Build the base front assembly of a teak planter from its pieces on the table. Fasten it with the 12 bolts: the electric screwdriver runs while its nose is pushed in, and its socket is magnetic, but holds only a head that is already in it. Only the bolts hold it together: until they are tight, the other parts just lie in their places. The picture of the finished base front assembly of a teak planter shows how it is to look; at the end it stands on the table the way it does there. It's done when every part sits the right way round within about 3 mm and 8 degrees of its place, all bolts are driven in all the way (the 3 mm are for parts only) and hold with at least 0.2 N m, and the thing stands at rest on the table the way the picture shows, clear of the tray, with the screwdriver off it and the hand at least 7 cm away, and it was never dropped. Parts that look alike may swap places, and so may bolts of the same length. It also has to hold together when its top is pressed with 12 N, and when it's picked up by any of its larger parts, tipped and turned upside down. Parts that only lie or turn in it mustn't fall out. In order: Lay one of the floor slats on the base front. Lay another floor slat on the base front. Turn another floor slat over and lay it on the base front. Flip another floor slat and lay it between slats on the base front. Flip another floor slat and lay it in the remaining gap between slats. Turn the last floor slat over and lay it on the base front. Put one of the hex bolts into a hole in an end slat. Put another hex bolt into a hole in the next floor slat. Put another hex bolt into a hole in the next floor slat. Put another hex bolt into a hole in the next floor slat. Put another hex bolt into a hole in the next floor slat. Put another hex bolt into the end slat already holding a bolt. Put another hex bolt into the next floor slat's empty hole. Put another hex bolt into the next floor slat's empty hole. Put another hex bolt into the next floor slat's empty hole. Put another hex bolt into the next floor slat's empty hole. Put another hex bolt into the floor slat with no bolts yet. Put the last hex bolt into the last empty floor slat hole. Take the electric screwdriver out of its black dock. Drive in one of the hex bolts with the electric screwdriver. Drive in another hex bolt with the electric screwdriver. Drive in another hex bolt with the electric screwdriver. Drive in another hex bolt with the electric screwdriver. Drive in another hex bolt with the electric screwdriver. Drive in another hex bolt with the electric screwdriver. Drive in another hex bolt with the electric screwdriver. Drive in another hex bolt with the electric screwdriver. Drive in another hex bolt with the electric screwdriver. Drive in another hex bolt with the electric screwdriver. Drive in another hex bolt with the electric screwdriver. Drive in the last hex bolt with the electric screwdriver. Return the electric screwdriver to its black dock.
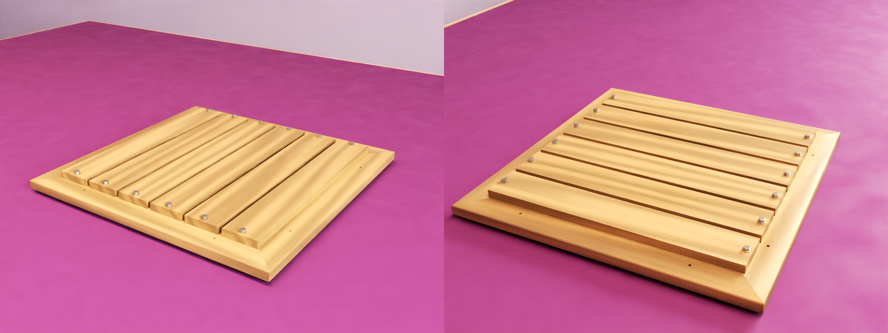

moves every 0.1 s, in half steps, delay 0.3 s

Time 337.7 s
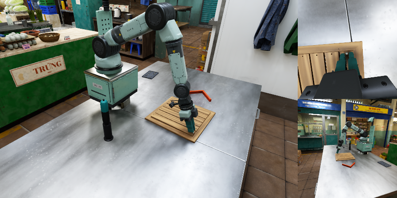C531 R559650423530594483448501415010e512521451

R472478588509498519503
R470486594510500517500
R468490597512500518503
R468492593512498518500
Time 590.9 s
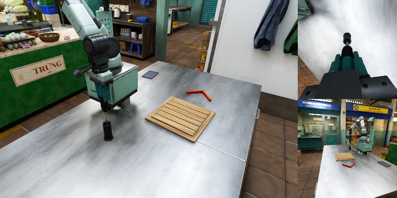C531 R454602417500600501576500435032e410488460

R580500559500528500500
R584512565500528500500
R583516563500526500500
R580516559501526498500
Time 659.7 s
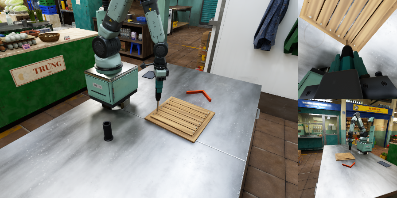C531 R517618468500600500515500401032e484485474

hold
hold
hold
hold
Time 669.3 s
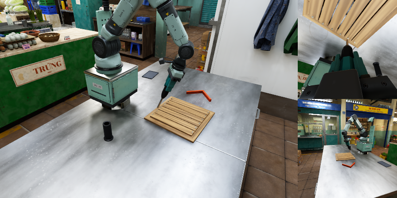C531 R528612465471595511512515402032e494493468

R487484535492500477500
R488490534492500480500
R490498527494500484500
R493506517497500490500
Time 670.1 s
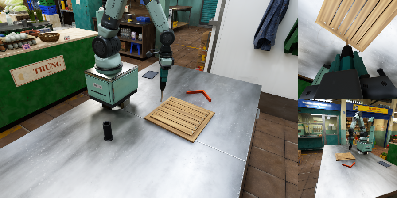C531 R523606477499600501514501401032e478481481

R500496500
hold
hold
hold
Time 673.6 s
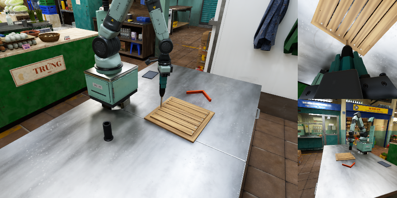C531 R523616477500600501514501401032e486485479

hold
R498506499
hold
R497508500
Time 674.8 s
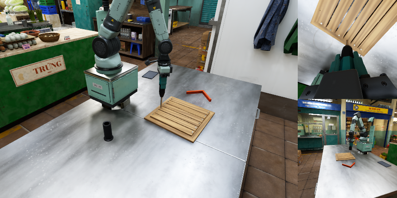C531 R523617477501600501514501401032e487485479

hold
hold
hold
hold
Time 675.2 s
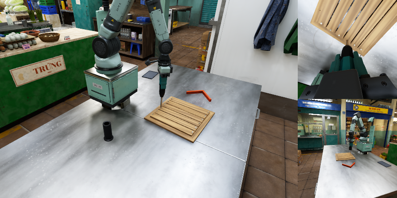C531 R523617477500600501514501401032e487485479

hold
R497508500
hold
hold
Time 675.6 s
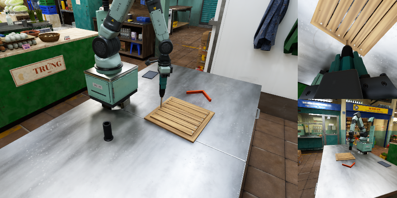C531 R523617477500600501514501401032e487485479

hold
hold
hold
hold
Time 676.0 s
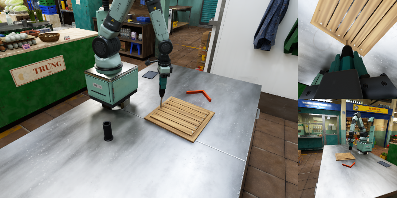C531 R523617477501600501514501401032e487485479

hold
R498508499
hold
hold
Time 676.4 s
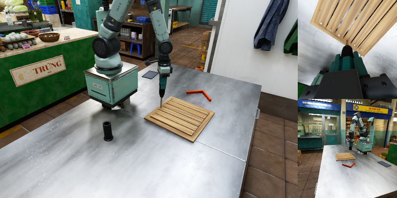C531 R523617477501600501514501401032e487486479

hold
hold
hold
R497508500
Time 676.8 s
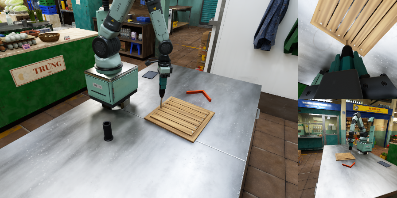C531 R523618477501600501514501401032e487486478

hold
hold
hold
hold
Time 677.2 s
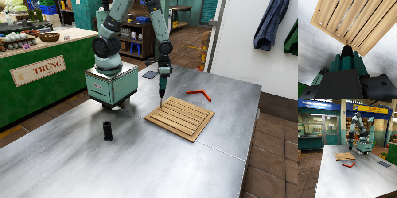C531 R523618477501600501514501401032e487486478

hold
hold
R499508502
hold
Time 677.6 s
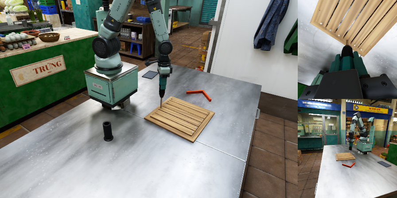C531 R523618477501600501514501401032e487486479

hold
R498508499
hold
hold
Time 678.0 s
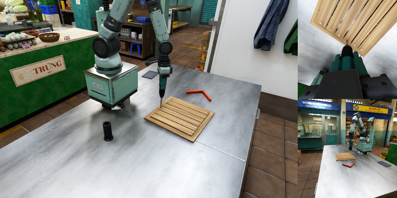C531 R523618477501600501514500401032e488486479

hold
hold
hold
hold
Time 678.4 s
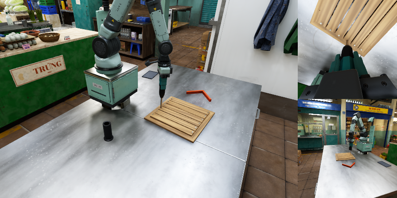C531 R523618477501600501514501401032e488486478

R497508500
hold
hold
hold
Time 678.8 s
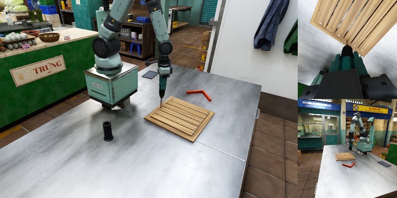C531 R523618477501600501514501401032e488486478

hold
hold
hold
hold
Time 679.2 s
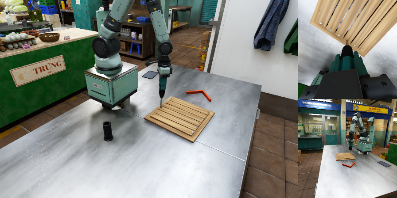C531 R523618477501600501514501401032e488486478

hold
hold
hold
R506504499501500506500
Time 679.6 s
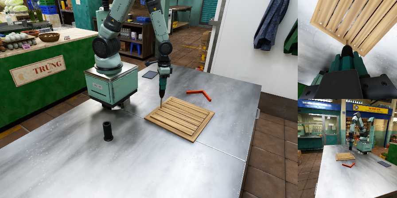C531 R523618477501600501514501401032e488486478

R518498496504500515500e522514496
R530496492505500523500
R540504492506500529500
R543510491507500532500
R540512492508500530500
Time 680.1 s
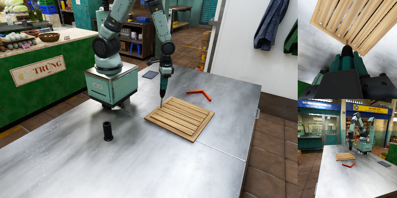C531 R525618477495600502514503401032e489487478

R527510492507500522500
R512502496
R500486500
R496464499498500496500
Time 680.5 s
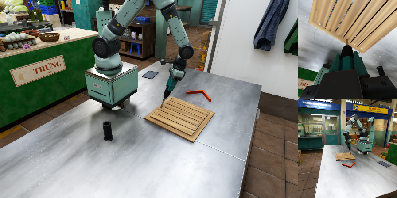C531 R533619475471595507513512401032e502497474

R497452505499500492500
R495454514498500486500
R491462523494500481500
R488472531493502475500
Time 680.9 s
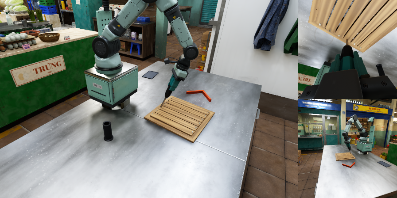C531 R534616474468595508512512402032e502497474

R487482535493500475500
R487490535495500477500
R489496529495500479500
R493498524496500485500
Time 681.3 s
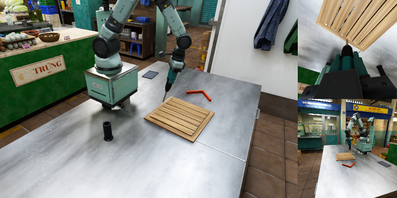C531 R533608479483598504513507401032e491487479

R497500515499498492500
hold
hold
R500496500
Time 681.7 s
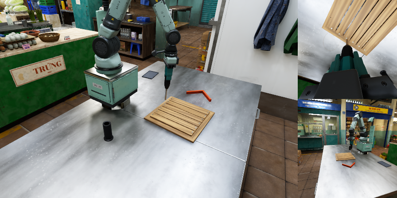C531 R530607485497600501514501401032e483483485

hold
R500498500
hold
hold
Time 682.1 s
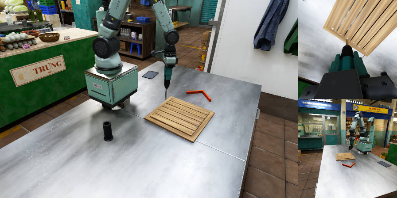C531 R530607486500600500515501401032e483482485

hold
hold
hold
hold
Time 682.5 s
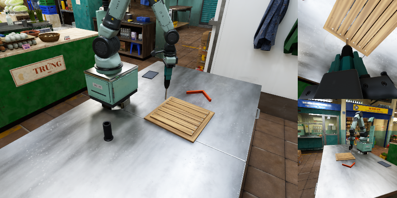C531 R530607486500600500515501401032e483482485

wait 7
R500498500498500499500
R498506499
R494518498
R494524498
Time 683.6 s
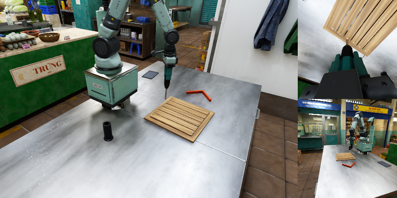C531 R530607486500600500515501401032e483482485

R498526499
R500524500
R499518502
R500514500
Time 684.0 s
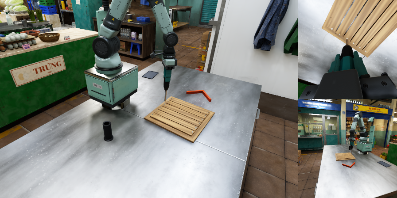C531 R529611486500600500515500401032e485484485

R500510500
R500510500
hold
hold
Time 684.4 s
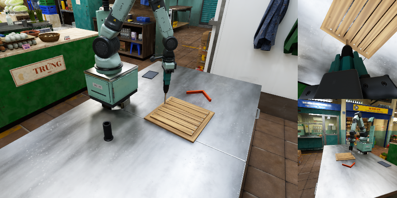C531 R529615486500600500515500401032e489486485

R500504497
R500506497
R498506499
R498506499
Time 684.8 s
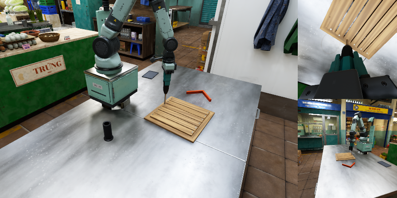C531 R529616486500600500515500401032e490486485

R498506499
hold
R498506499
R498508499
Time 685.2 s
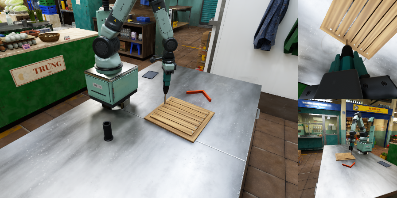C531 R529617486500600500515500401032e490486484

hold
hold
hold
hold
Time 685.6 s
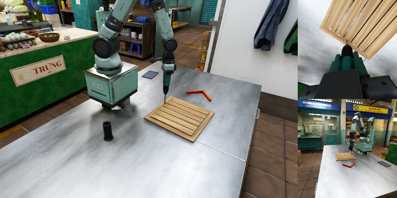C531 R529617486500600500515500401032e491486484

hold
hold
R500508500
hold
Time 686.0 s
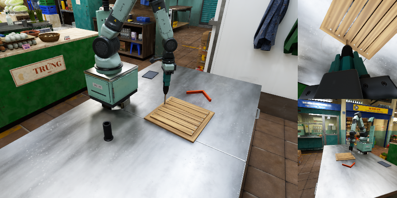C531 R529617486500600500515500401032e491486484

hold
R498506499
hold
R498508499
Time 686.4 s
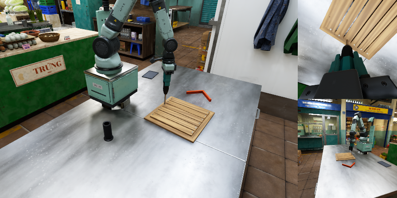C531 R529617486500600500515500401032e491487485

hold
hold
hold
hold
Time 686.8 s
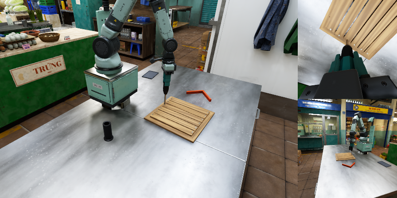C531 R529617486500600500515500401032e491487485

hold
hold
hold
hold
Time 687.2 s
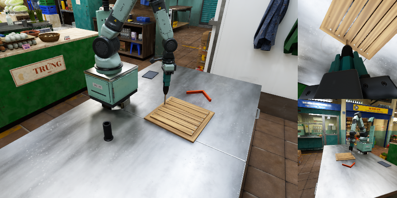C531 R529617486500600500515500401032e491487485

R498508499
hold
hold
hold
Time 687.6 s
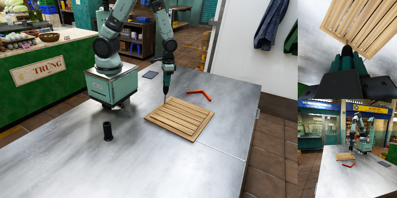C531 R529618486500600500515500401032e491487485

hold
hold
hold
hold
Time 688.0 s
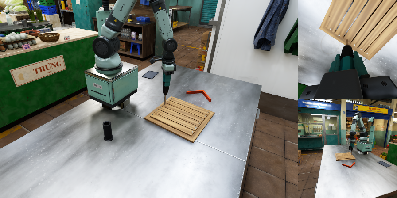C531 R529618486500600500515500401032e491487485

hold
R498508499
hold
hold
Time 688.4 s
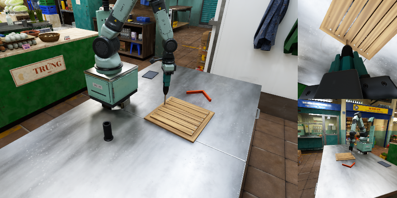C531 R529618486500600500515500401032e491487484

hold
hold
hold
hold
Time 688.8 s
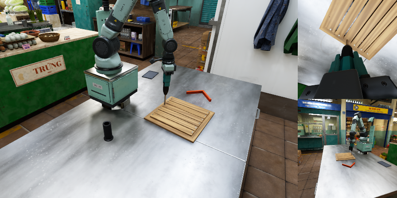C531 R529618486500600500515500401032e491487484

R500508500
hold
hold
hold
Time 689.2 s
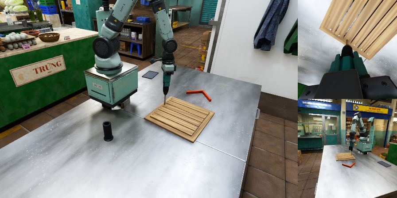C531 R529618486500600500515500401032e491487484

hold
hold
R498508499
hold
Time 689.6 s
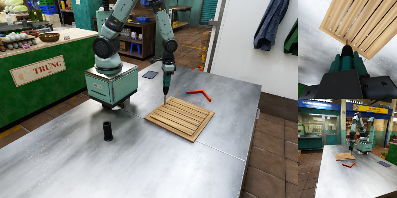C531 R529618486500600500515500401032e492487485

hold
R498508499500504500500
hold
hold
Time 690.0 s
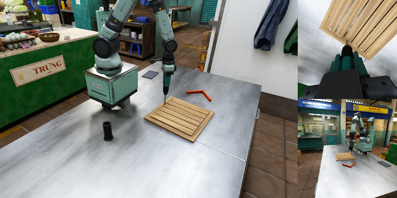C531 R529618486500600500516500401032e492487484

hold
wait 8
R506504499499500504500
R517498497501500513500
R528496495502500521500
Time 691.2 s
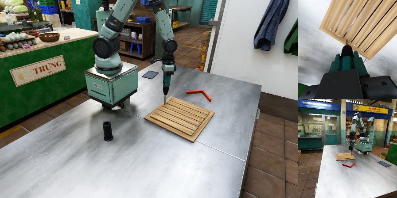C531 R529618486500600500514500401032e492487484

R539500493504500530500
R543504494504500532500
R542508493504500532500
R531506495503500524500
